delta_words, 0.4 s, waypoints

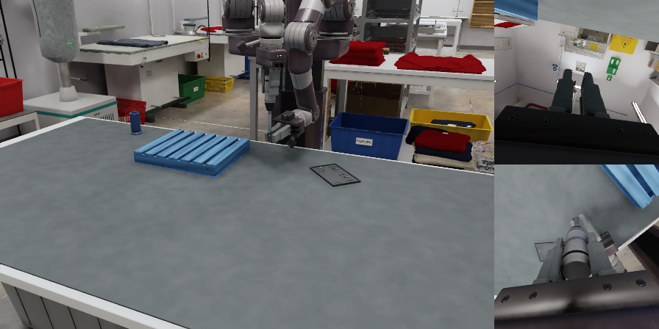R 68 271 1241, 0 100 0, -45 0 89, 33. L 77 420 1249, -61 14 -78, 78 0 -62, 16. Base. Camera 532, 0 38 92, 100 0 0

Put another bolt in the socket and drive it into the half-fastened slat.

R right 1 up 1 tipaway 0 close 33 L up 2 away 2 tipaway 1 close 4 B500500500
